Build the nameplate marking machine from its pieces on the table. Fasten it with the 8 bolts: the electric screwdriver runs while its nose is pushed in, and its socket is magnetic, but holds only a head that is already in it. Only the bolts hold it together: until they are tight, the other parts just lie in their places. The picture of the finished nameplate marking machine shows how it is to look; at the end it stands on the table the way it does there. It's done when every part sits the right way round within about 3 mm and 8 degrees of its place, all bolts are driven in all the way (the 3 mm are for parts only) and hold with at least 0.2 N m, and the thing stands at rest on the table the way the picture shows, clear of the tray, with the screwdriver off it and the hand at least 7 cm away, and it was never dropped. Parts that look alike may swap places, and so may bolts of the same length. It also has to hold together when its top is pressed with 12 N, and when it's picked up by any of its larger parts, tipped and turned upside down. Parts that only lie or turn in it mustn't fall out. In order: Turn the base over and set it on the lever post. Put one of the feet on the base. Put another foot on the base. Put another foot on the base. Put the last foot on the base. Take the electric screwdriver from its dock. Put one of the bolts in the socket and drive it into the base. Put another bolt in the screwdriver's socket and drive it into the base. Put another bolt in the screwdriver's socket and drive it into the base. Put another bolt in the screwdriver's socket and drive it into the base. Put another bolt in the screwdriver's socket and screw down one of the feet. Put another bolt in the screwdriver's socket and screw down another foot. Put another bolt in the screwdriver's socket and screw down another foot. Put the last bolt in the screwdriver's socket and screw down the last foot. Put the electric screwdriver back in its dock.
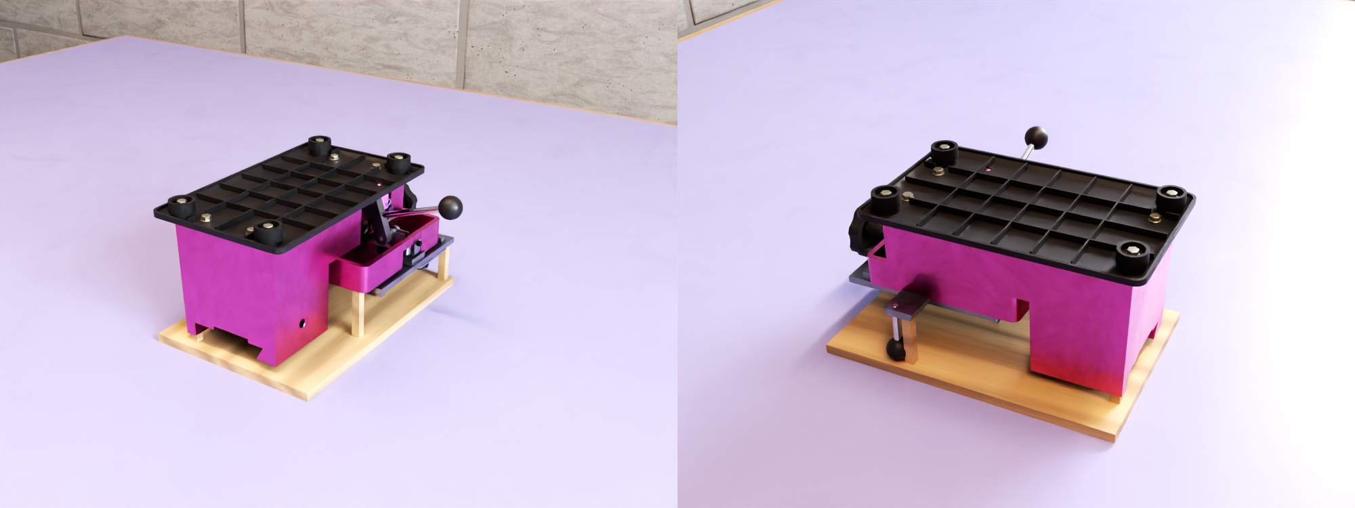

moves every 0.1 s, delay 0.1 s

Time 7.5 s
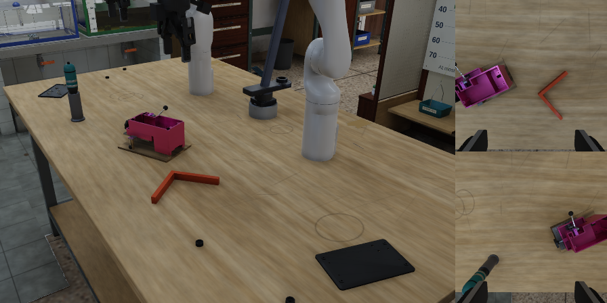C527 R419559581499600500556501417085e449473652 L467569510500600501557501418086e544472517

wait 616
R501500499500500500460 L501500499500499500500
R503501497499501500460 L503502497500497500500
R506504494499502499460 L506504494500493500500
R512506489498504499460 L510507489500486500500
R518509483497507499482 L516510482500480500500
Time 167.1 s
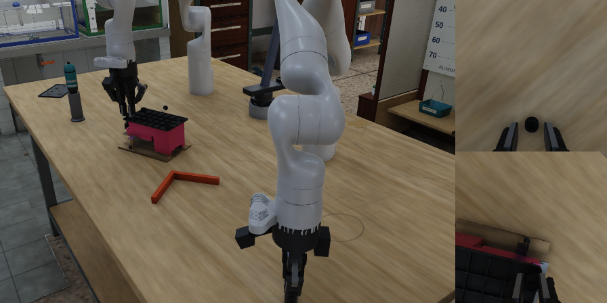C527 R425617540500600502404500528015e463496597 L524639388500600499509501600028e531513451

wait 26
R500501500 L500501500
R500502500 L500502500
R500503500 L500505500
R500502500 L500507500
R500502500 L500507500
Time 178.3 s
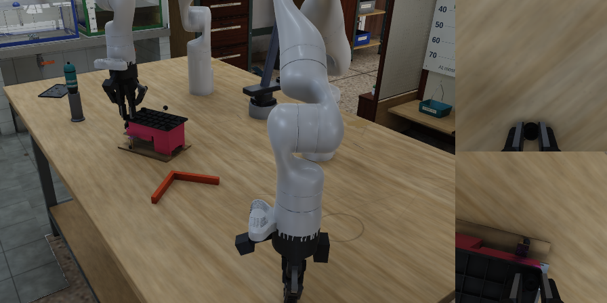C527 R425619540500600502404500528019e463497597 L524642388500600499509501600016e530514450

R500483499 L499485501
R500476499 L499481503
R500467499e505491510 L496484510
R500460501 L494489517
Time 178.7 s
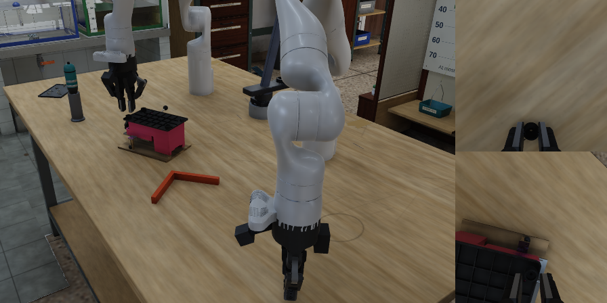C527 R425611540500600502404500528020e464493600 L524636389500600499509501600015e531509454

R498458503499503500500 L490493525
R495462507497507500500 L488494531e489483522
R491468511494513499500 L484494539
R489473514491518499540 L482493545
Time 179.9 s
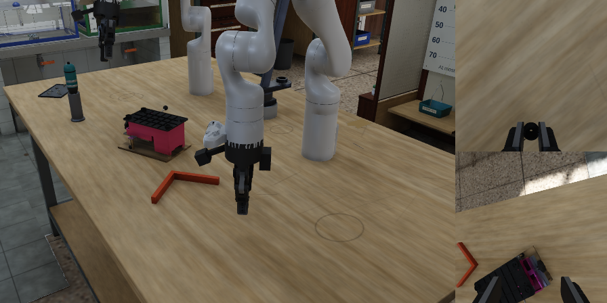C527 R405582564497589455469542585062e464472645 L503627441500600499509502600016e522486491

R481498524485524486500 L484495538
R482499522485522486500 L486494535501501499500
R484499521486520486500e493500502 L487494533
R483501522486520485500 L486494534
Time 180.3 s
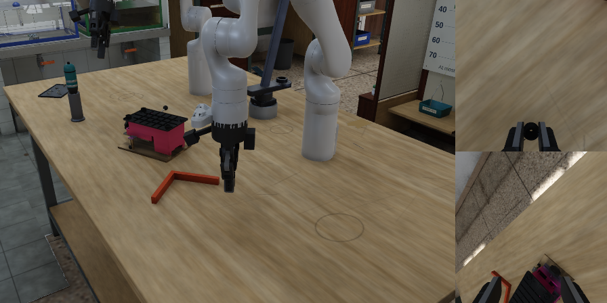C527 R398582573496580440505561579062e462471650 L498625455500600499509501600015e521483499

R482502523485520483500 L484494536
R481503524484520481500 L484494539
R481502523483518480500 L484494539
R481504522484516480500 L485495537
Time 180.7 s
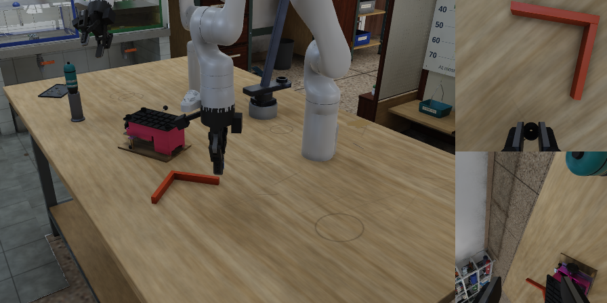C527 R391583583493566425543570558062e455473647 L491622471500600499509501600015e522480509

R482505522484515479500 L485495536500500501500
R483505521484514478500 L486495536
R483506521484513478500 L486494536
R482508522483512477500 L485493537
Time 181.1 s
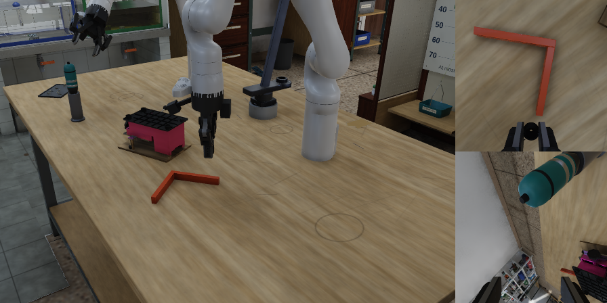C527 R383585594491548413577560524062e429482641 L484620488500600499509501600015e523478520

R481510524482511474500 L484493540
R480511525481509473500 L482492542e501499524
R482513524482507473500e436543529 L481492545
R484516521484506475500e447538543 L480493548
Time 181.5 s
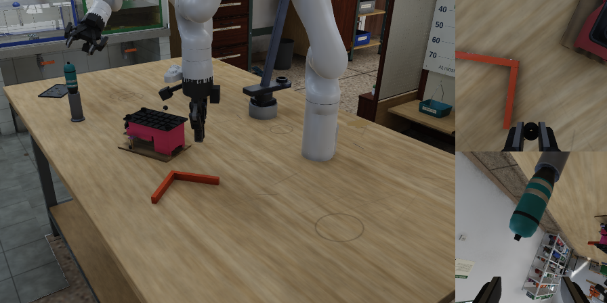C527 R375589604489528405595530498062e402498648 L477616506500600499509501600015e524477530

R488521517486504480500e457535548 L480494549
R491527512490502485500e463537541 L481494546
R495535507494501491500 L484494541
R497539504497501496500e472538523 L486495535
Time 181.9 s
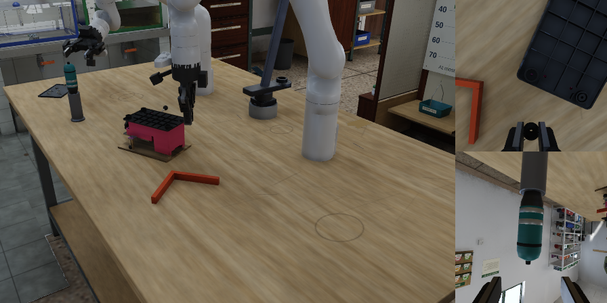C527 R371597610489515402599504490062e389509662 L470614524500600499509501600015e524478536

R499537501e478534521 L488497528
R499530499 L492500520
R500521495 L495506511
R500512493 L498510505
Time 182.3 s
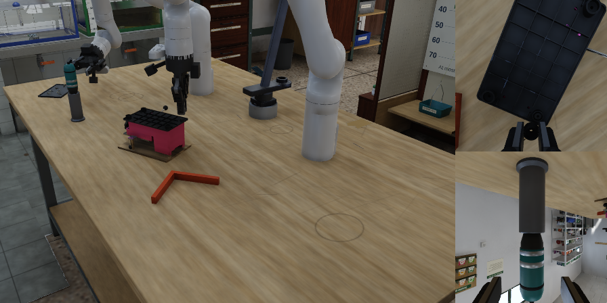C527 R370612611489512401599500489062e379523669 L465613536500600499509501600015e522479542

R500505491 L499511501
R500501492 L500508499500500500500
R500500496
hold
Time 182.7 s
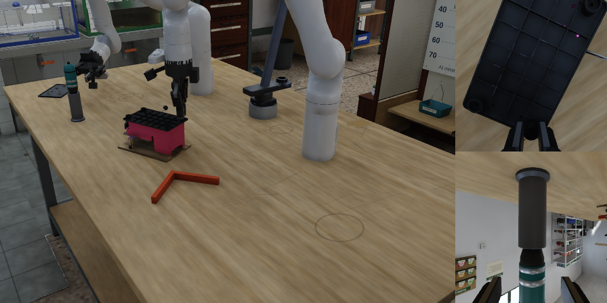C527 R370615607489513401599500489062e378526667 L465617537500600499509501600015e519480542

hold
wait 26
R500500499
R500500497 L500502501
R500500494
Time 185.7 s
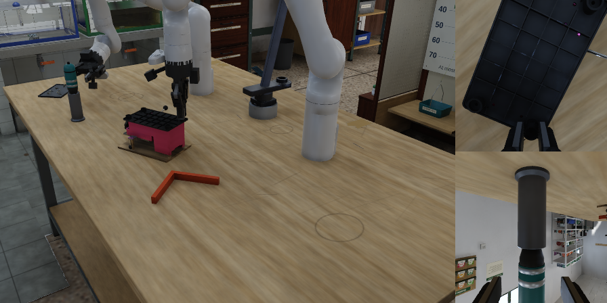C527 R370615607489513401599500489062e378526667 L465617537500600499509501600015e519480542

R499500490 L500503500
R498500486 L500502500
R498500483 L500502500
R498500482 L500501500
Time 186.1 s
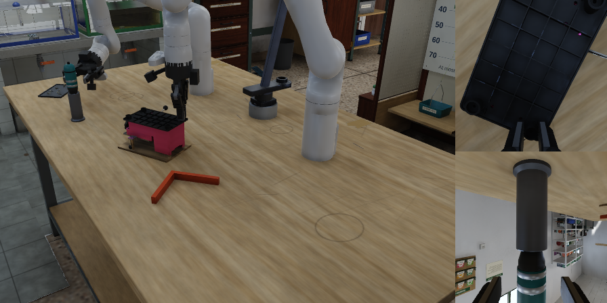C527 R370615602489513401599500489062e378525663 L465618537500600499509501600015e518481543

R499500483 L500501500
R499500487 L500501500500500500515
R500500492 L500501500500500500504
R500500495
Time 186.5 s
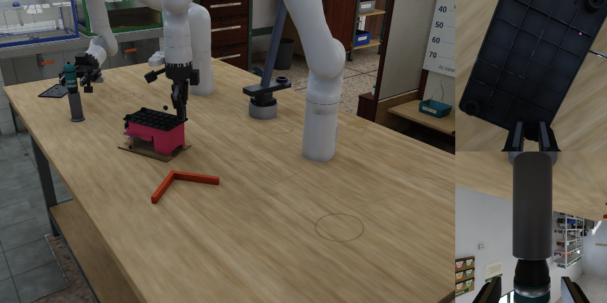C527 R369615596489513401599500489062e379525659 L464618537500600499509501600015e518481543

R499500498
hold
hold
hold
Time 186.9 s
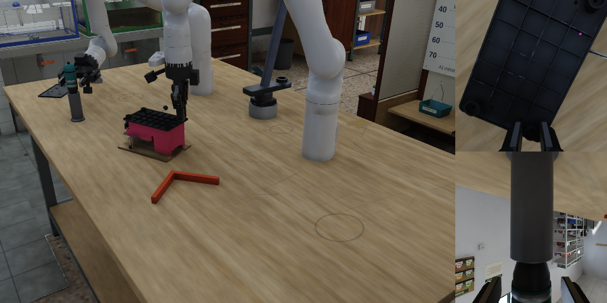C527 R369615595489513401599500489062e379525659 L464618537500600499509501600020e518481543

R500500500500500500460
R500500500500500500460
R500500500500500500460
hold
R500500500500500500460
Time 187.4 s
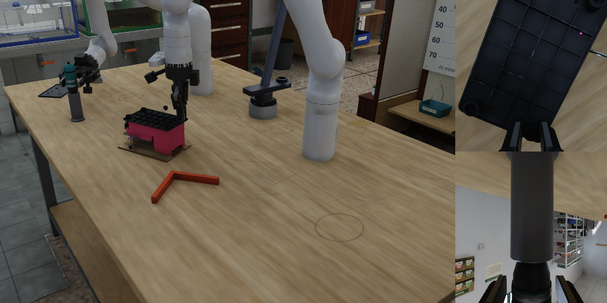C527 R369615595489513401599500489036e379525659 L465618537500600499509501600020e518481543

R500500500500500500490
R500500500500500500490
R500500500500500500490
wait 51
L500499500
R500497500 L500496500
R500493500 L500492500
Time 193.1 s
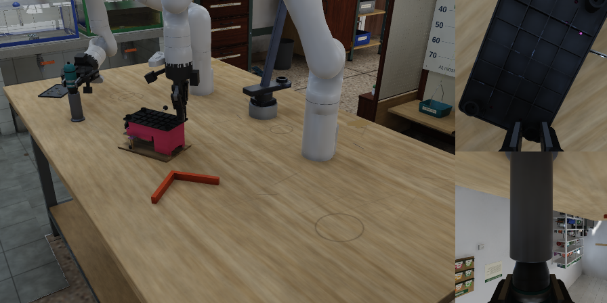C527 R369615595489513401599500489036e379525659 L465618537500600499509501600020e518480543

R500484500 L499487500
R500476500 L497483501500502500500
R500470500 L493482502502505500500
R500465500 L490483504503508501537
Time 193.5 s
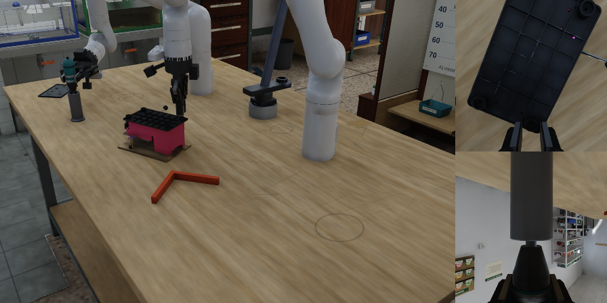C527 R369608595489513401599500489036e384516659 L464612538500600499512501599020e522479541

R501462499 L485479505504512502500
R504462498500499500500 L480474507504515502500
R509465494501498500500 L476468508505518503500
R514469490503496500500 L473464510507521504500
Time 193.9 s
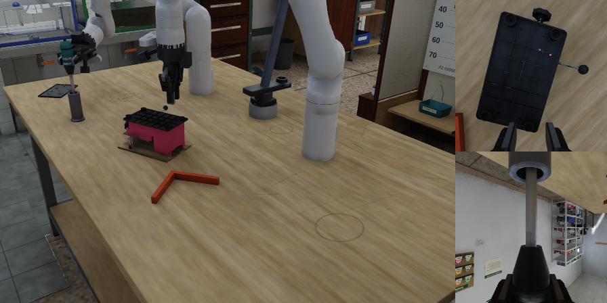C527 R370593594490513401599500490036e396502659 L457602541497600505530496595054e524478537

R522474485504494500500 L471462510507522505500
R528480482506493500500e536472485 L470463510507523505500
R536485477507492500500 L470463510507523506500
R540488474508491500500 L470462510506522507500
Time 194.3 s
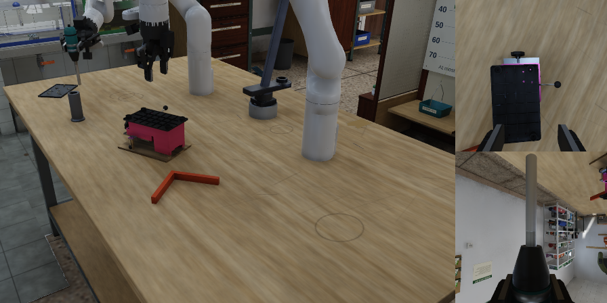C527 R380583588499521402600500499036e411489653 L444586545493598516560491579057e522478532

R543492473509490501500 L470462511506522508500
R544495472510490501500 L471463511506522508500
R544498471509490501500 L473466509505520507500
R542500472509490502500 L476470509505518507500e485508495
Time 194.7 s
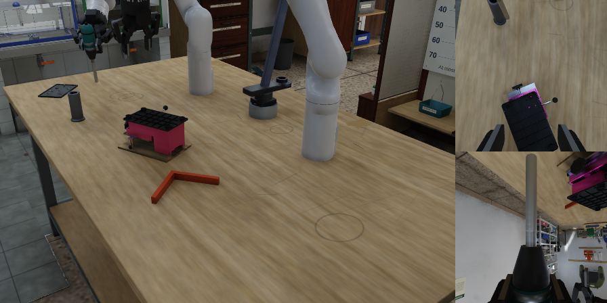C527 R399580576512533406599500513036e427481649 L432569550489596527583494555057e518480528

R540504474509490502500 L480476507504515506500
R536506477508491502500 L484481506503511505500
R531508481506492502500 L489488504502507504500
R524507485505494502500 L493493502502504502500
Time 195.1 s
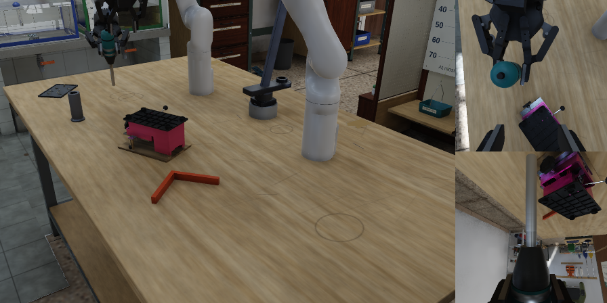C527 R415583565524545414596500527036e437478645 L425559553487593534593499537057e513482527

R516505490504496501500 L497497501501502501500
R510503494
hold
L500500500
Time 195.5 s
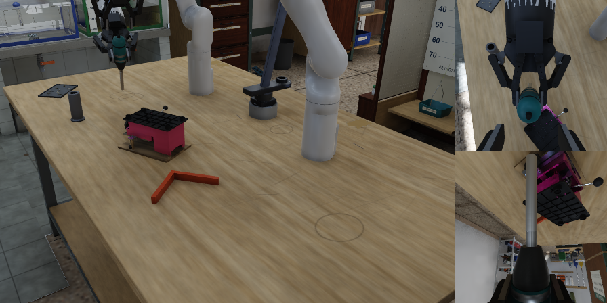C527 R421585562528549417595501532036e439477644 L424558553487593535594500534057e513483526

R499499500500500500500
hold
hold
hold
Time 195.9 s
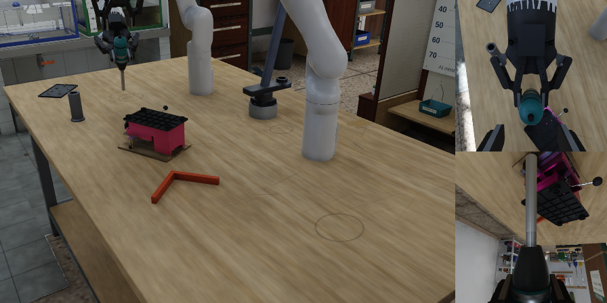C527 R421585561528549417595500532036e439477644 L424558553487593535594500535057e513483526

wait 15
L499501501
L499505502
L499509504
L498513505
L498515506
